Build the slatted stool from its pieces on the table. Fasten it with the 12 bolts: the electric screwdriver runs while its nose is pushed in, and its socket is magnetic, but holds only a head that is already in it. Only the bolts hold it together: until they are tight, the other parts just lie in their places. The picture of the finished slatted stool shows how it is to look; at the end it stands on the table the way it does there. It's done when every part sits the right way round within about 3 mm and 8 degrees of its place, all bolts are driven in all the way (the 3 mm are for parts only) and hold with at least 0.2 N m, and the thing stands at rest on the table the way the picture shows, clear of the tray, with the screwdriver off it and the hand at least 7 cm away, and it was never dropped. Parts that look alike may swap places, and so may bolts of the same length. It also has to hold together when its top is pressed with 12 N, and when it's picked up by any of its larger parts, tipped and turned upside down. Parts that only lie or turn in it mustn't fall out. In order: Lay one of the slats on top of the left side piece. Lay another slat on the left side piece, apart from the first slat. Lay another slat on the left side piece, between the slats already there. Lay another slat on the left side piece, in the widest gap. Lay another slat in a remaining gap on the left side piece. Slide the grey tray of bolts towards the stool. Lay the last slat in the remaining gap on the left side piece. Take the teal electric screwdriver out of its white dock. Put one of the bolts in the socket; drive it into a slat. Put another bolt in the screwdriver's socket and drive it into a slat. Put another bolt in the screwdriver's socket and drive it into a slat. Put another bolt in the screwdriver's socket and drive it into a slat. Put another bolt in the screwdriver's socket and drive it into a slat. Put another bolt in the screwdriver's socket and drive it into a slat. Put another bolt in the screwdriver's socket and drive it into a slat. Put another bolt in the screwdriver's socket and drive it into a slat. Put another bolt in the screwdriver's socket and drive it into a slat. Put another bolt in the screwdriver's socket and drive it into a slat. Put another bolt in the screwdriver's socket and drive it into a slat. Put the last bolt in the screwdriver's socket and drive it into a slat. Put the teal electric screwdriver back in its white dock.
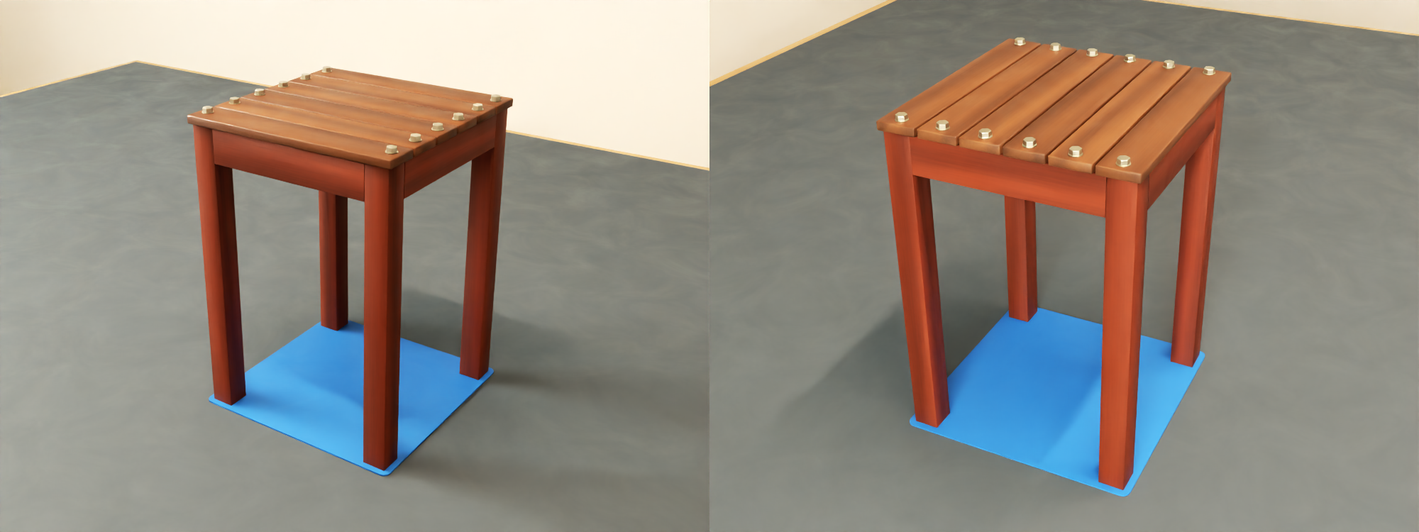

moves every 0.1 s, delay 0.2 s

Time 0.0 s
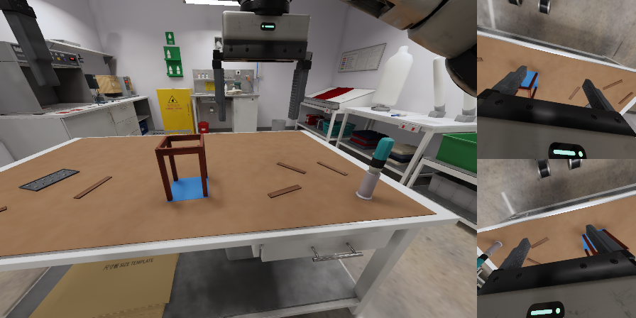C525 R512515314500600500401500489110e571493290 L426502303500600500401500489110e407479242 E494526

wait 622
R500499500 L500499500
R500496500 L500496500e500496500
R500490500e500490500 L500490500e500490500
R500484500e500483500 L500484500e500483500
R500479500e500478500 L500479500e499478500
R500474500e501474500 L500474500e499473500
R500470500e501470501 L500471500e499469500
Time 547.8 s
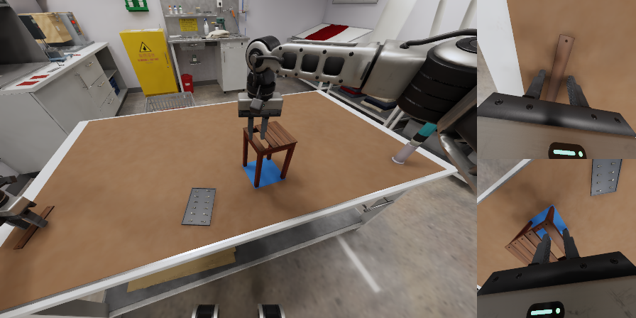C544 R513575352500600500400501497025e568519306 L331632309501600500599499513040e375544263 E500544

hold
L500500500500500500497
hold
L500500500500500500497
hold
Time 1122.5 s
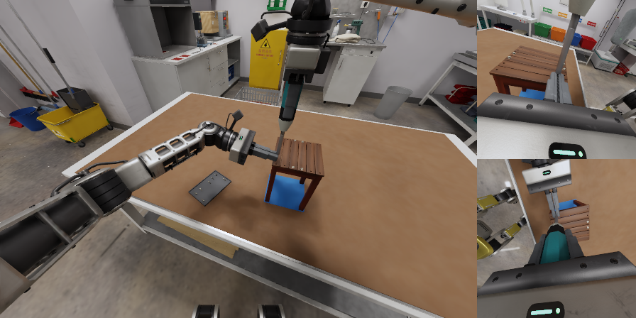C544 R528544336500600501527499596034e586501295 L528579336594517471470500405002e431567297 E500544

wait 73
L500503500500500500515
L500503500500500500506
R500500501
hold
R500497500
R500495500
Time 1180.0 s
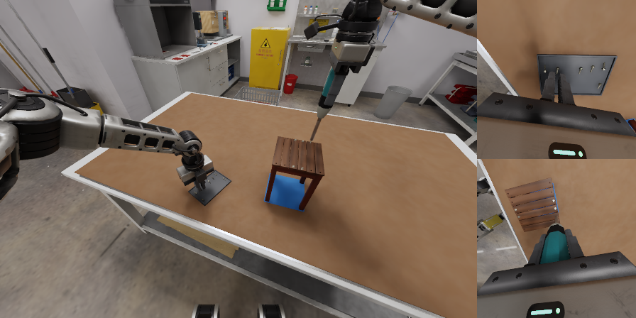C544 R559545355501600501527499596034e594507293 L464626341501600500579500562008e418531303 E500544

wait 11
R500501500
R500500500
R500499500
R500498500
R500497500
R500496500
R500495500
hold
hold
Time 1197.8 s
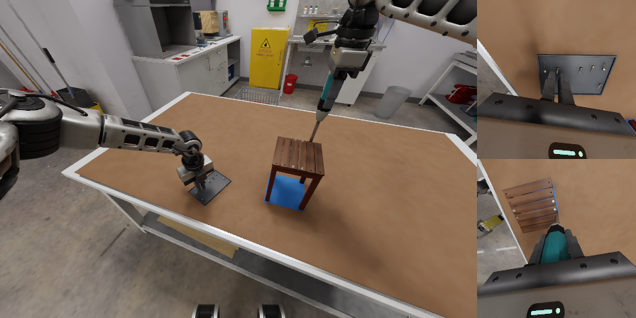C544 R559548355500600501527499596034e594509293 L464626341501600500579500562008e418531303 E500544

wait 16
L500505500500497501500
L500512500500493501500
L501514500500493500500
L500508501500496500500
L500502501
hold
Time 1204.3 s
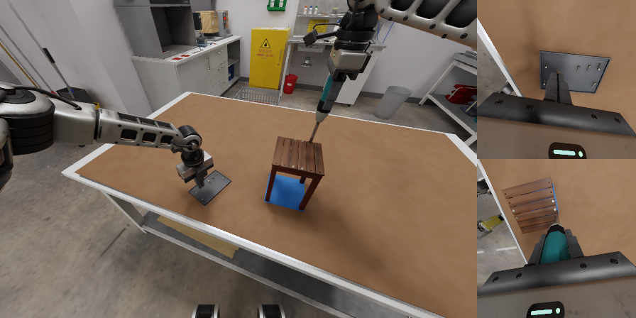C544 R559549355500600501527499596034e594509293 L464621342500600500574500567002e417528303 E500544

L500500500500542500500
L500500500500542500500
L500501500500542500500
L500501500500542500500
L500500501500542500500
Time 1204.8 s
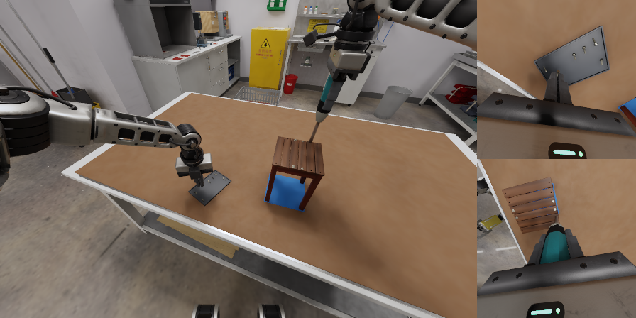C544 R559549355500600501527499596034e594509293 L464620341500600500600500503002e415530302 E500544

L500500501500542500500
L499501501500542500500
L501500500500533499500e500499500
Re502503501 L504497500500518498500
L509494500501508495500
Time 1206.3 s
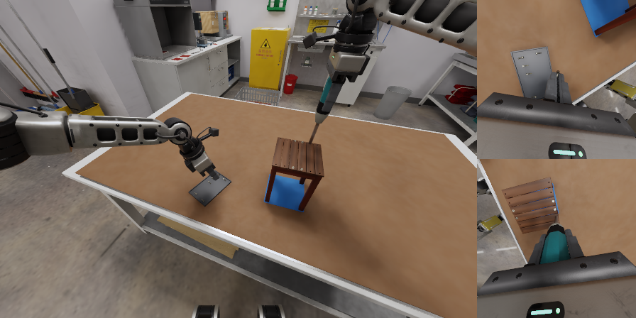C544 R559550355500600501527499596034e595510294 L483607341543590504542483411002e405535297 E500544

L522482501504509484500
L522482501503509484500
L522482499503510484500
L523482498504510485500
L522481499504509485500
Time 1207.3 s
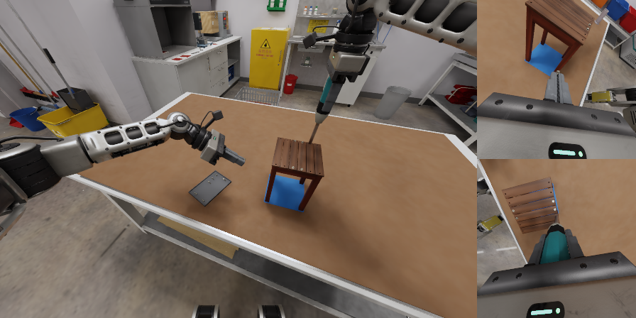C544 R559550355500600501527499596034e595510294 L506587340585551489497485401002e409552295 E500544

L520481497503509484500
L520483497504509485500
L522486497503508487500
L523492496502507490500
L524499495502505492500
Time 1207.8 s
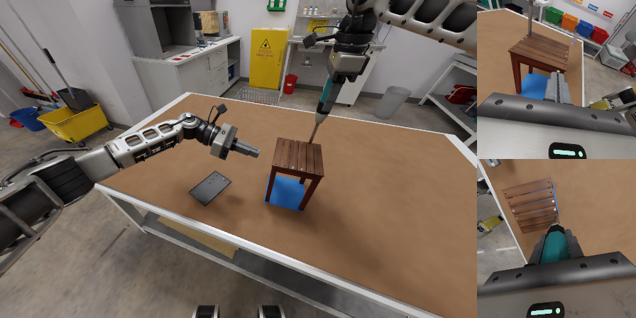C544 R559550355500600501527499596034e595510294 L518577339594524475476496403002e420560297 E500544

L521504494
L517507495500501498500
L511508497
L506507499500500500500
L502505500
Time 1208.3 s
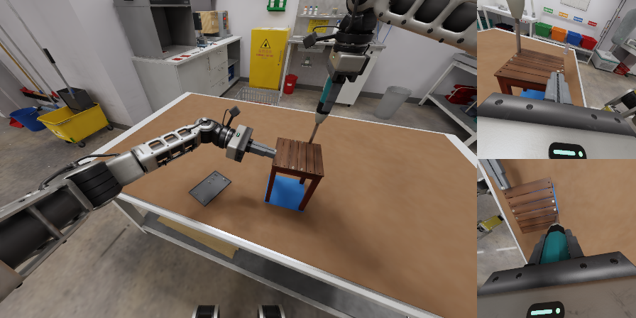C544 R559550355500600501527499596034e595510294 L528578336594517471471500404002e429564298 E500544

L500504501
L500504501e499498501
hold
L500503501
hold
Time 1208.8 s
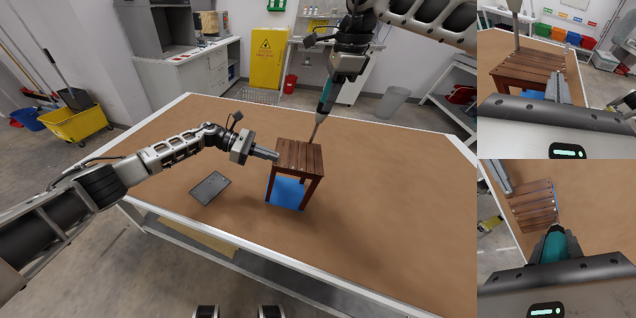C544 R559550355500600501527499596034e595511294 L529580336594517471471500404002e429564298 E500544

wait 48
R500504500
R500502500
R500501500
R500500501
R500499501
R500495500
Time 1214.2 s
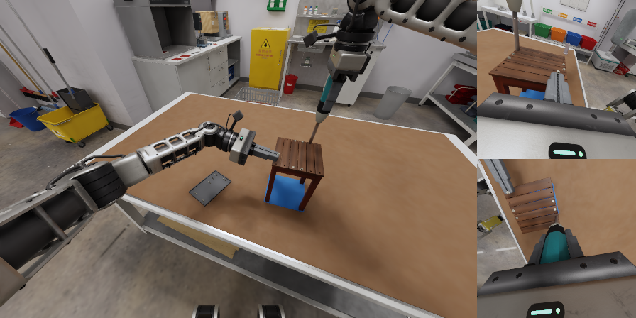C544 R559549355500600501527499596034e595510294 L529579336594517471470500404002e429563298 E500544

R499490500
R496483498
R491480495
R484482490
R476485485
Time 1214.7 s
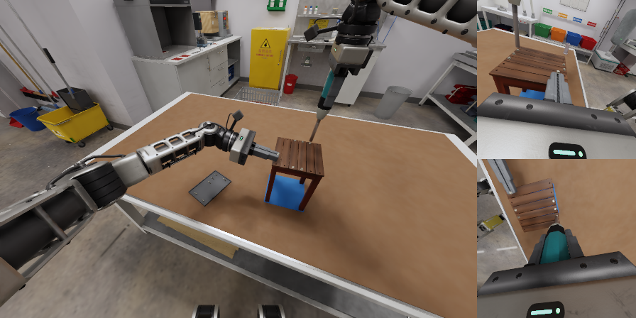C544 R558544354500600501527499596034e593508294 L529579336594517471470500404002e429563298 E500544

R469491481
R465496478
R462499477499500500500
R463499478
R467499481
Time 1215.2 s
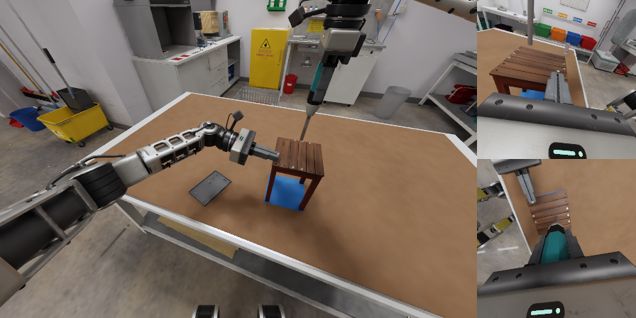C544 R541539344500600501527499596034e590505294 L529579336594517471471500404002e429563298 E500544

R474498485
R482498490e493494501
R490499494
R496500497
hold
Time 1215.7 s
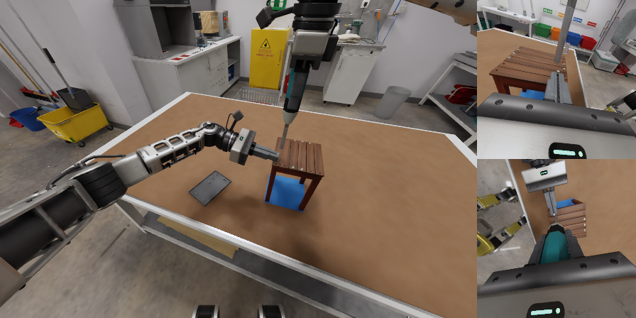C544 R529539337500600500527500596034e586502296 L529579336594517471471500404002e429563298 E500544

R500499500
hold
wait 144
R500500500
R500501500
R500502501
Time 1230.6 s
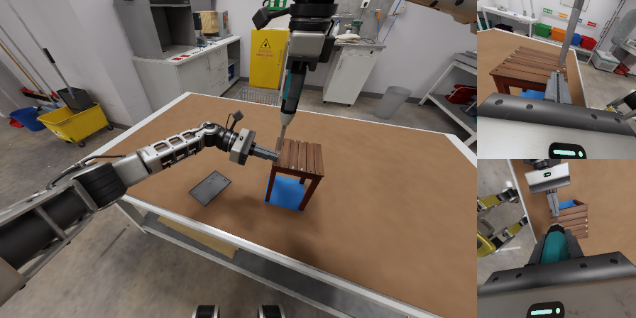C544 R528540336500600500527500596034e586503296 L529579336594517471471500404002e429564298 E500544

R500503501
R500503500
R501503500
R501502500
hold
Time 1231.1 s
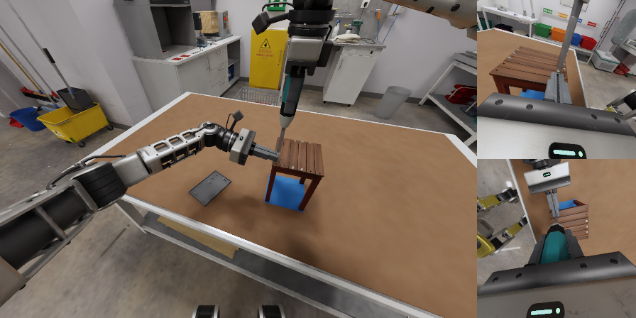C544 R528541336500600500527500596034e586504296 L529579336594517471471500404002e429563298 E500544

hold
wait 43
R500500499
R500501498501500500500
hold
hold
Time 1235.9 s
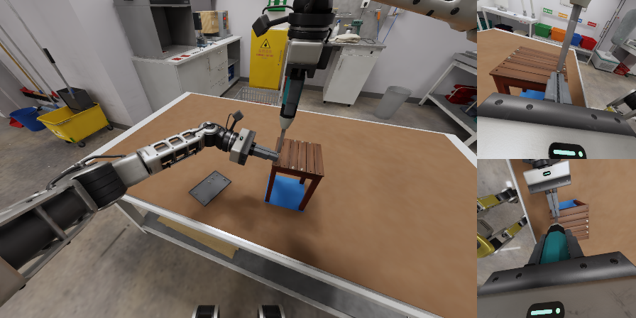C544 R529542336500600501527499596034e587504296 L529579336594517471471500404002e429564298 E500544

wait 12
R500500500
R500502500
R500505500
R501506500
R500506500
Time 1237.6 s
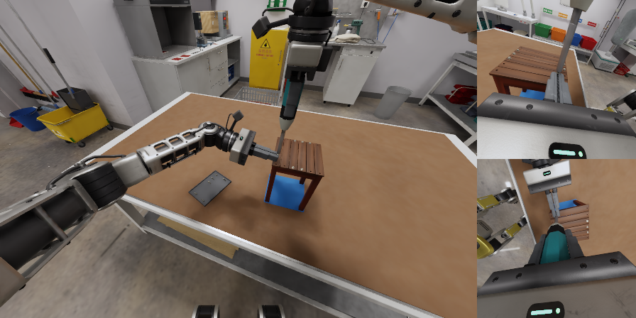C544 R529543336500600501527499596034e587504296 L529579336594517471471500404002e429563298 E500544

R500505500
hold
hold
hold
hold
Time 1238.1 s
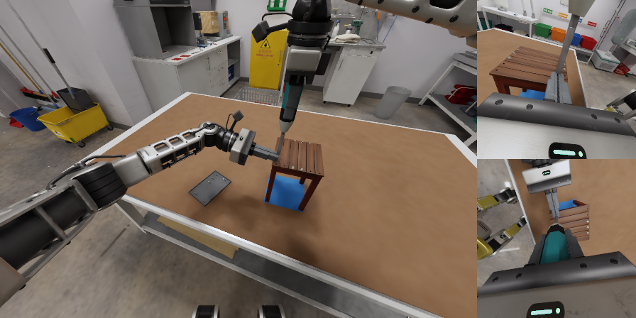C544 R529544336500600502527498596034e587505296 L529579336594517471471500404001e429564298 E500544

R501502500
R501499500
hold
R500499501
hold
hold
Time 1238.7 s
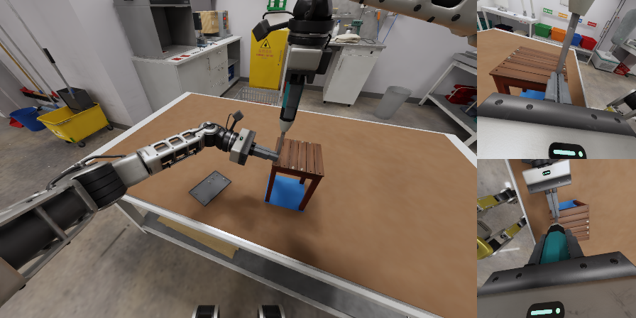C544 R529544336500600501527499596034e587505296 L529579336594517471471500404001e429564298 E500544

hold
hold
hold
hold
hold
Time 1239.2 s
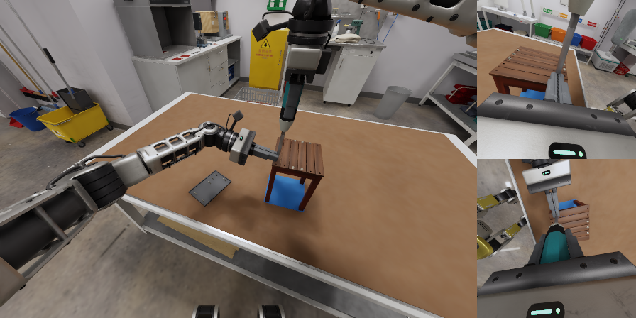C544 R529544336500600501527499596034e587505296 L529579336594517471471500404001e429563298 E500544

hold
hold
hold
hold
hold
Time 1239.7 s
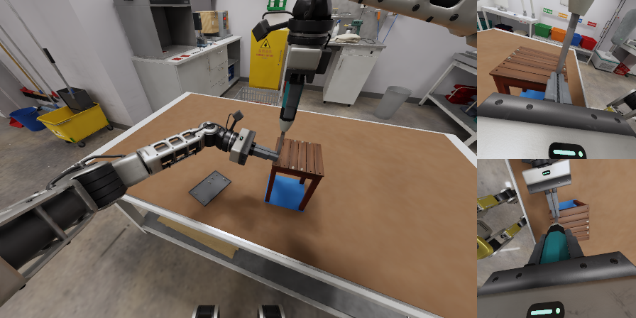C544 R529544336500600501527499596034e587505296 L529579336594517471471500404002e429563298 E500544

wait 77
L500503500500500501514
L500503500500500501506
hold
hold
hold
hold
hold
hold
hold
hold
L499503499
hold
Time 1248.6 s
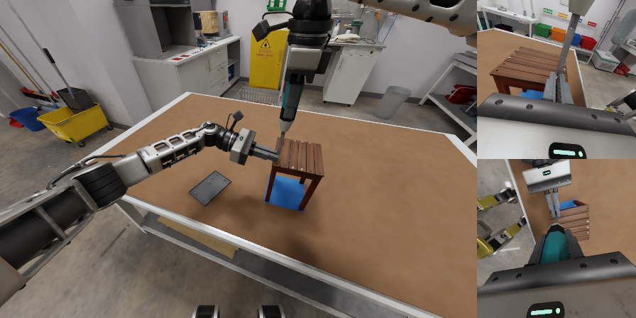C544 R529544336500600501527499596034e587505296 L529579336594517471471500404005e429563298 E500544

hold
hold
hold
hold
hold
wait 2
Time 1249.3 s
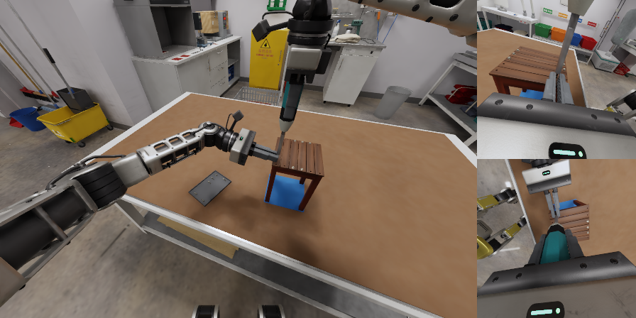C544 R529544336500600501527499596034e587505296 L529579336594517471471500404005e429564298 E500544

hold
hold
hold
hold
hold
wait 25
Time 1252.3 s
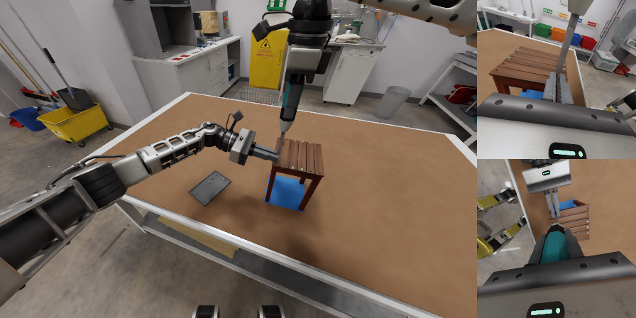C544 R529544336500600501527499596034e587505296 L529579336594517471471500404005e429564298 E500544

hold
hold
hold
hold
hold
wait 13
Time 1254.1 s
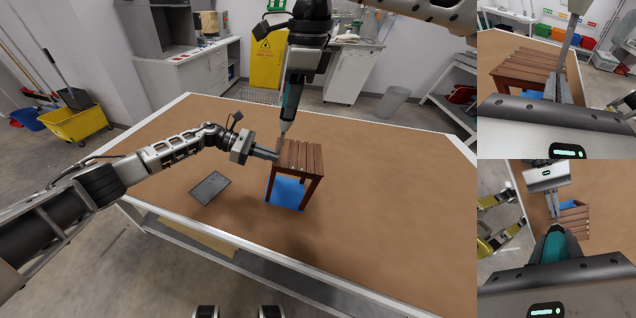C544 R529544336500600501527499596034e587505296 L529579336594517471471500404005e429564298 E500544

hold
hold
hold
hold
hold
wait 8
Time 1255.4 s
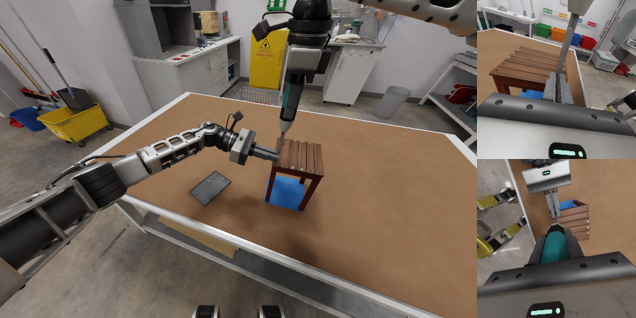C544 R529544336500600501527499596034e587505296 L529579336594517471471500404005e429564298 E500544

hold
hold
hold
hold
hold
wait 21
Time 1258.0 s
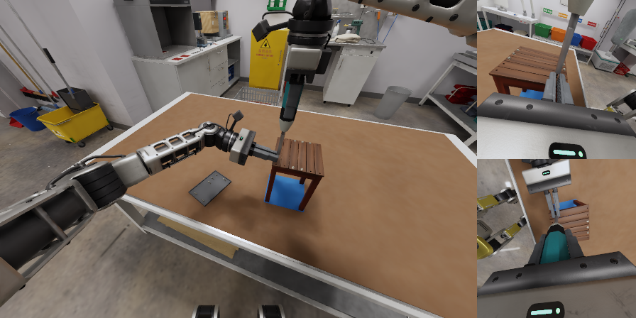C544 R529544336500600501527499596034e587505296 L529579336594517471471500404005e429564298 E500544

hold
R500498500
R500497500
R500495500
R500493500
R500492500
R500492499
R502492498
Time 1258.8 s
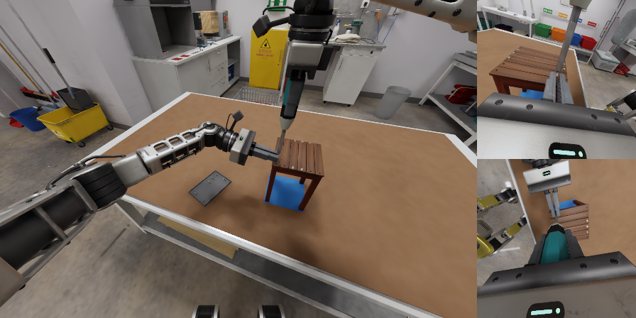C544 R529542336500600501527499596034e587504296 L529579336594517471471500404005e429564298 E500544

R507493496
R514495493
R522497488
R529498484499500500500
R532499482e528496478
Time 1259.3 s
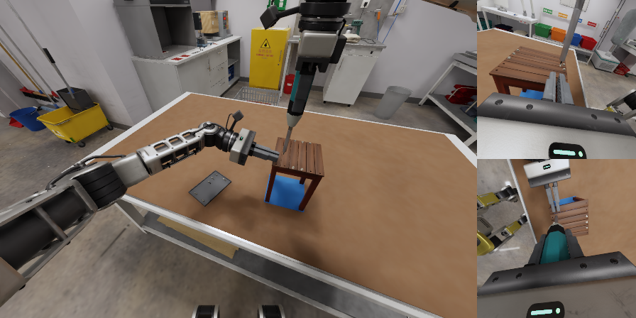C544 R534539332500600501527499596034e592503293 L529579336594517471471500404005e429564298 E500544

R532501483
R527503486
R520505491
R512504495
R506503498
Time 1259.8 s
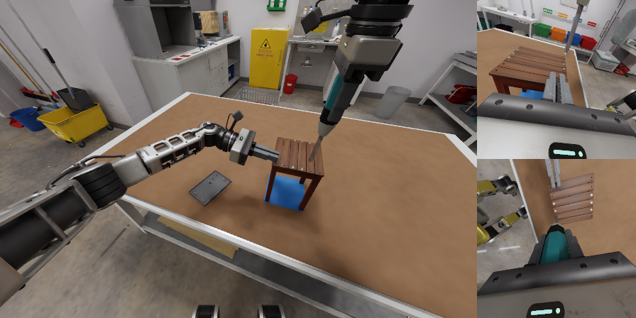C544 R549540325500600501527500596034e605505283 L529579336594517471471500404005e429563298 E500544

hold
R500500500
hold
hold
hold
R500499500
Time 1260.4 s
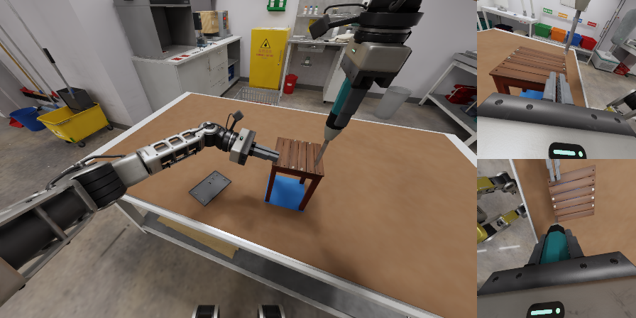C544 R551542324500600500527500596034e606505282 L529579336594517471471500404005e429563298 E500544

hold
hold
hold
hold
hold
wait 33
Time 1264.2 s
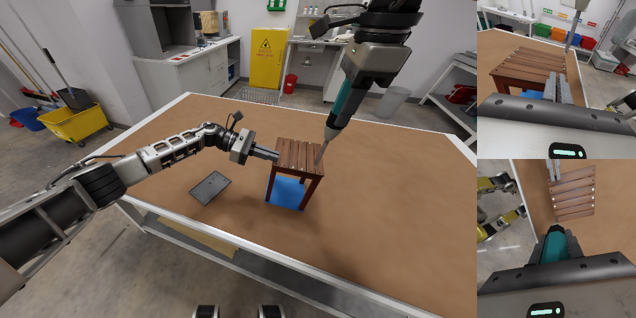C544 R551542324500600500527500596034e606505282 L529579336594517471471500404005e429563298 E500544

hold
hold
hold
hold
hold
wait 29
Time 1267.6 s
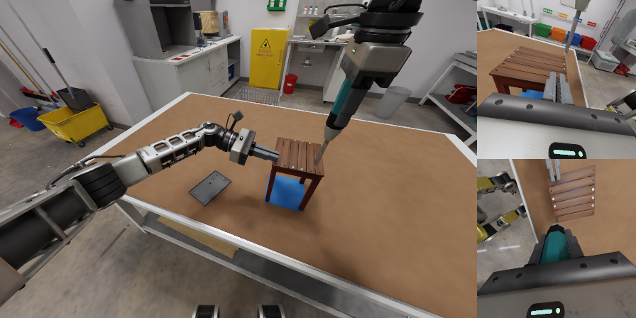C544 R551542324500600500527500596034e606505282 L529579336594517471471500404005e429563298 E500544

hold
hold
hold
hold
hold
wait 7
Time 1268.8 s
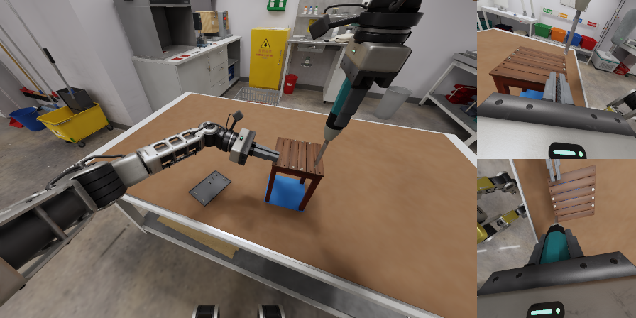C544 R551542324500600500527500596034e606505282 L529579336594517471471500404005e429563298 E500544

hold
hold
hold
hold
hold
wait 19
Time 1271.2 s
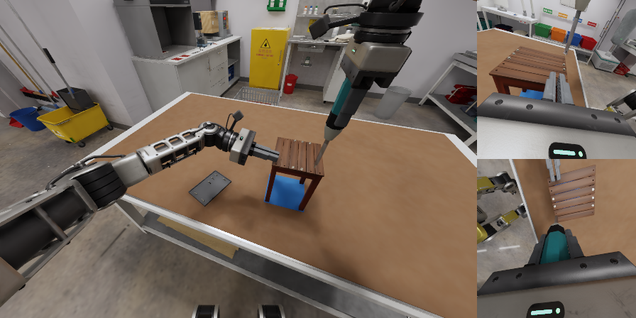C544 R551542324500600500527500596034e606505282 L529579336594517471471500404005e429563298 E500544

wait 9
L499500500
L499498501
L500495501
L500494500
R499499500 L498495500
